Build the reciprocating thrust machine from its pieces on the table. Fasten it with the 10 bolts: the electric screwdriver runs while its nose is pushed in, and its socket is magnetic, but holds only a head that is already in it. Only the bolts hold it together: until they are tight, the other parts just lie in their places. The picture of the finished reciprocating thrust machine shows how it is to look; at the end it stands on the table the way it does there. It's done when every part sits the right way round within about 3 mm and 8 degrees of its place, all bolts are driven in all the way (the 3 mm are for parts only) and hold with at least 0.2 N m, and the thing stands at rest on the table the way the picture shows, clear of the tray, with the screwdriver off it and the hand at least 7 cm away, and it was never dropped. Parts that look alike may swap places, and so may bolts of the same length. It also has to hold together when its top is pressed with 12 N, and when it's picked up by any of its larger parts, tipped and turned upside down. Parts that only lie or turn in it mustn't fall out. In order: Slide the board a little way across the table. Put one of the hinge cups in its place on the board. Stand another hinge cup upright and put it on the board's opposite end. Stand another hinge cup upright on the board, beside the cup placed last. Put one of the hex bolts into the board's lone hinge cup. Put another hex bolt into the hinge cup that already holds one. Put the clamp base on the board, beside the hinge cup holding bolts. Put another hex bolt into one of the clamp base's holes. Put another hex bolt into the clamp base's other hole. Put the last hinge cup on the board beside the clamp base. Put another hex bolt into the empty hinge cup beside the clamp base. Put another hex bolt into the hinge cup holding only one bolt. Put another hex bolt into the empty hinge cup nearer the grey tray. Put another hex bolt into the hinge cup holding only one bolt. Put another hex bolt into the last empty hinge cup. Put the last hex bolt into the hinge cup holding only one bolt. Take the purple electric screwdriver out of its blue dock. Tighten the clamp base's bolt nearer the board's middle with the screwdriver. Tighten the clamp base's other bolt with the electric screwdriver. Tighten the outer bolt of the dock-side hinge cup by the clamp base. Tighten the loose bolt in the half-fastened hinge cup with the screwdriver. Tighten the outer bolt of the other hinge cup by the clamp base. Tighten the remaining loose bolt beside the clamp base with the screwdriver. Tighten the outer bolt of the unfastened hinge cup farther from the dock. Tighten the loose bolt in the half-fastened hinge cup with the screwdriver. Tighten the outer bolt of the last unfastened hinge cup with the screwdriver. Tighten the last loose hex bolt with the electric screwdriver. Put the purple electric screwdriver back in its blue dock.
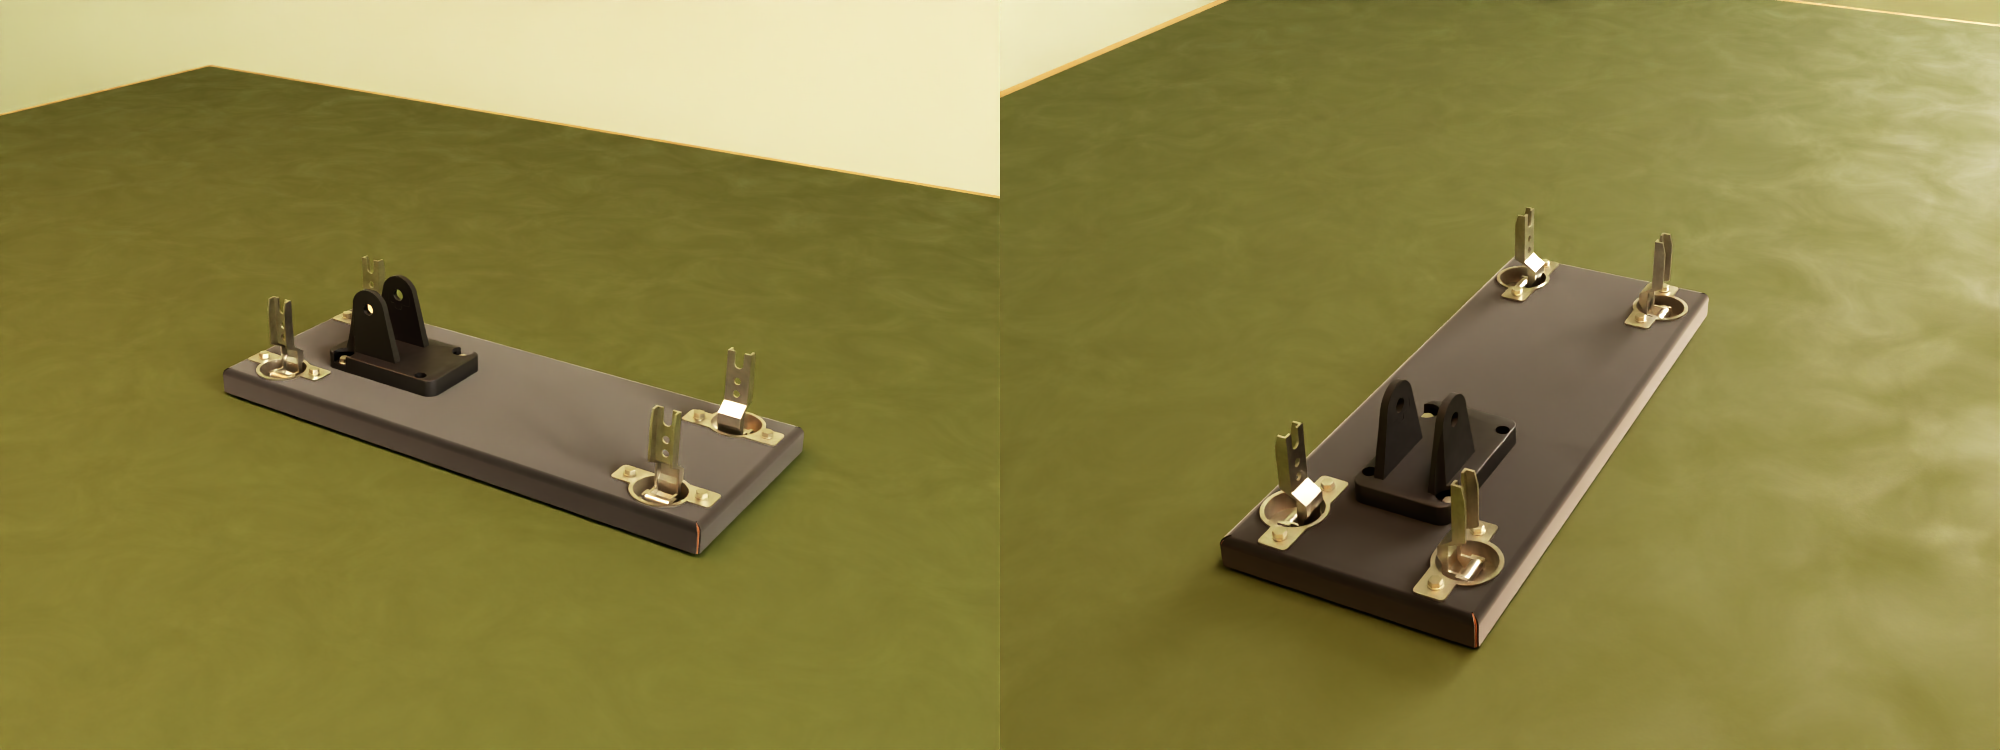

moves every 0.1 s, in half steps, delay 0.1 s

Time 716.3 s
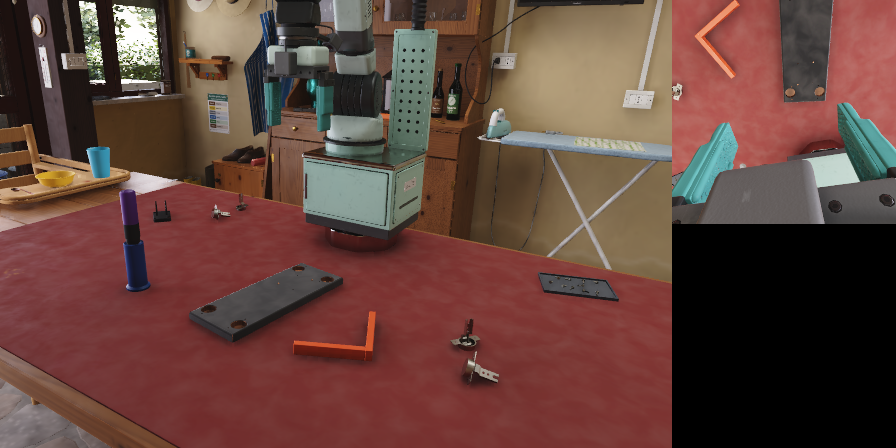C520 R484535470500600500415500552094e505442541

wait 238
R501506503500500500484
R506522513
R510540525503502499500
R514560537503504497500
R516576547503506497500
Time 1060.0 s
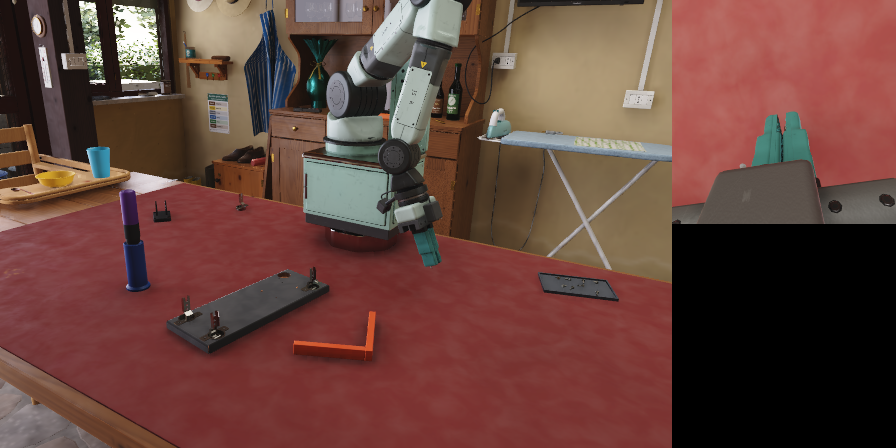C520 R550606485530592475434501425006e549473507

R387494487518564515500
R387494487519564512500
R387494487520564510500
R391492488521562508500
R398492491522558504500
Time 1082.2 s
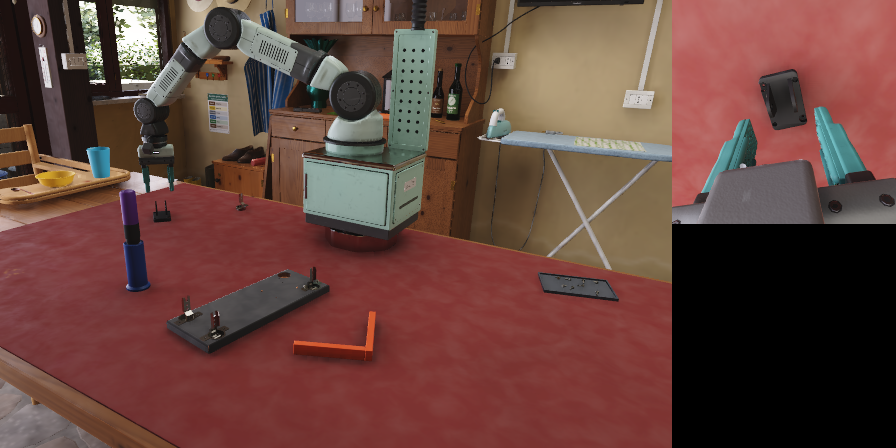C520 R374604607501600500596499528055e433491591

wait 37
R498506499500498500500
R499522497500494500500
R500538496498492499500
R499548497500492500500
R498548499499494502500
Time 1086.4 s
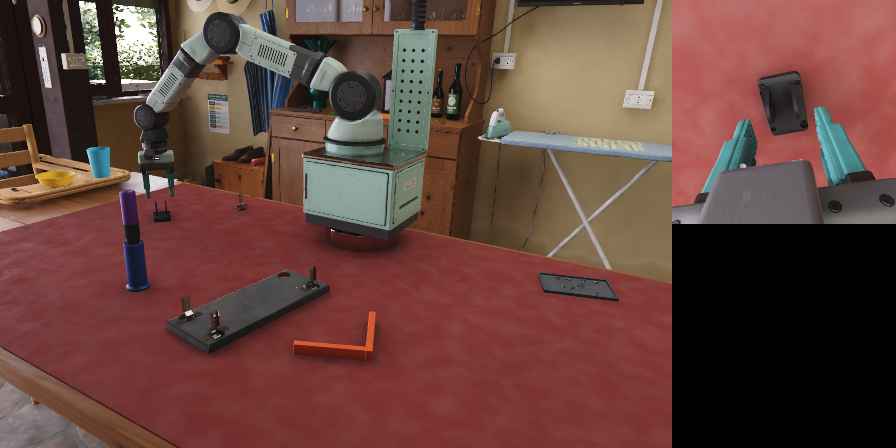C520 R373609606501600499595499532055e432494592

R500538500
R500526500
R498516499
R500510500
R500506500
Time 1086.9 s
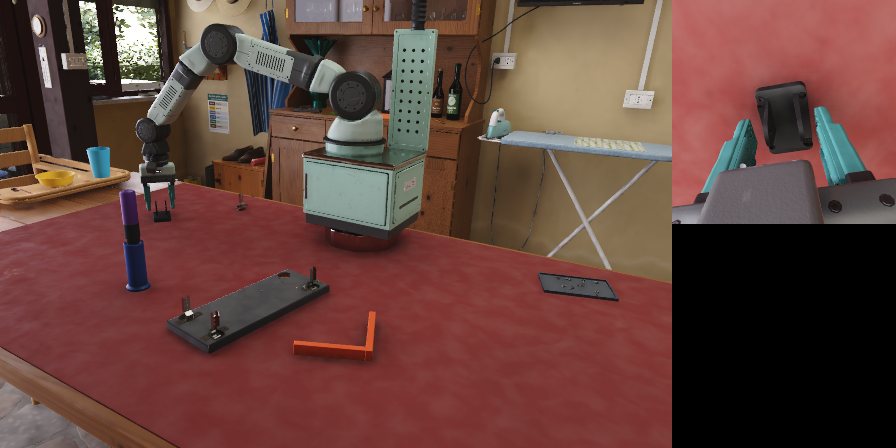C520 R373617606500600499594500534055e429501592

hold
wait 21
R500500500500500500460
R500500500500500500460
R500500500500500500460
R500500500500500500460
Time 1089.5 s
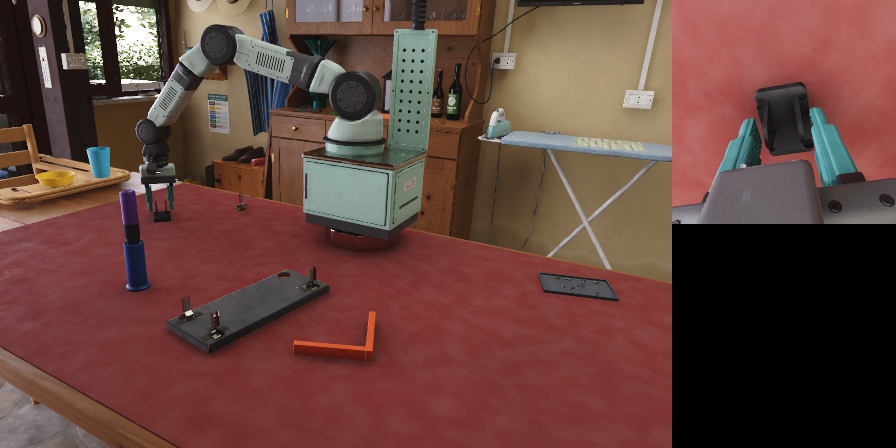C520 R373618606500600499594500534040e429501592

hold
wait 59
R500498500
R500484500
R503466497
R515450482500504500500
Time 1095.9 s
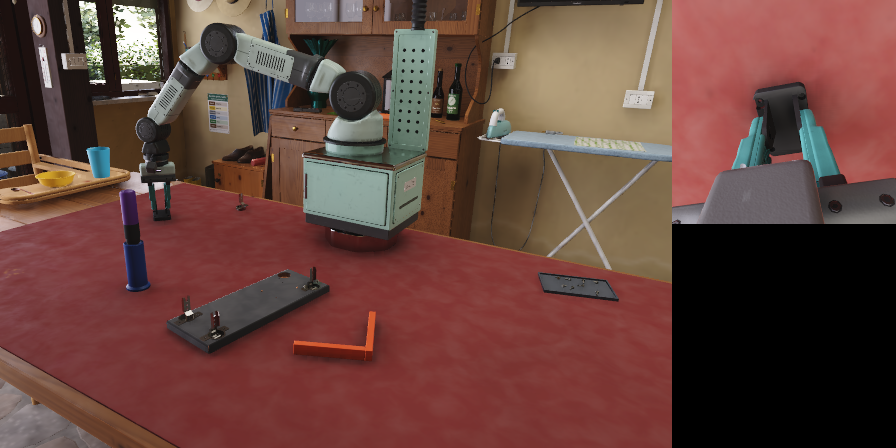C520 R373615606500600499594500534030e429500592

R531446465501508498500
R547456445501514498500
R561476431501518498500
R566490422500520500500
R566492422500520500500
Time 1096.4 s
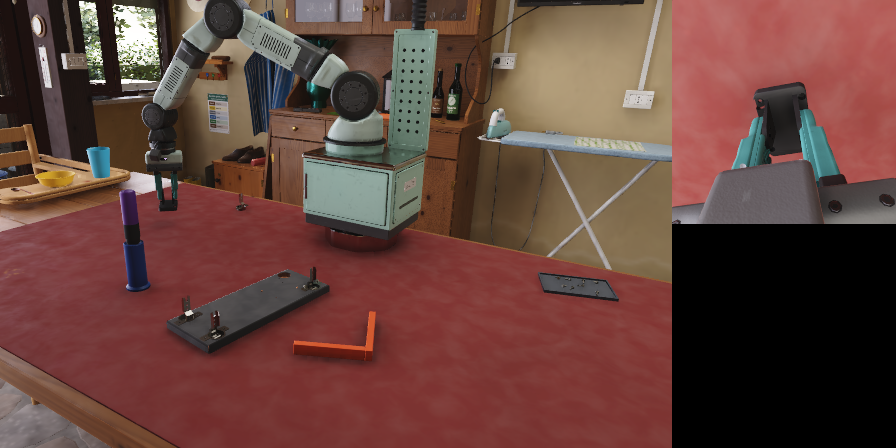C520 R384605593500600500597500523030e434485584

R566494422498518499500
R567494421498518499500e522462453
R566492422501520498500
R567492419501520498500
R567492421500520500500
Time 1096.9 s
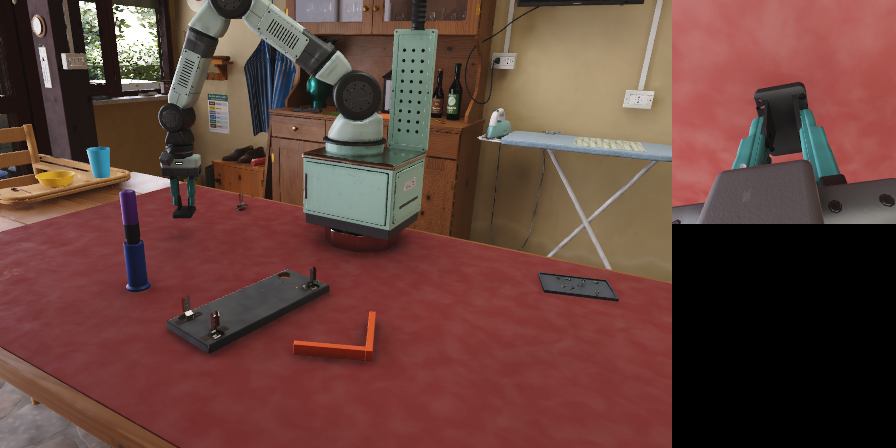C520 R402603572500600500600500505030e440474570

R567492421500518500500
R566492422500518500500
R569494421498520499500
R566494422498520499500
R564492422500518500500
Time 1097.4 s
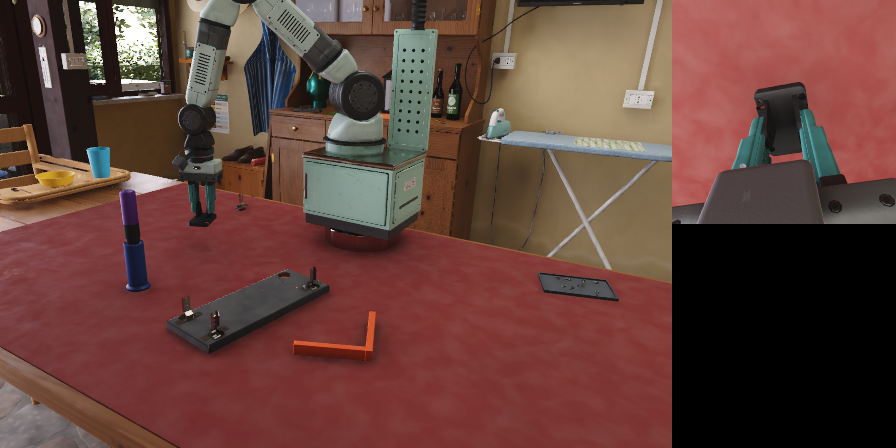C520 R420602552500600500599500487030e448467554

R567492419500518500500
R566494422501518498500
R566494422499520497500
R566492422498520499500
R565492424500518500500
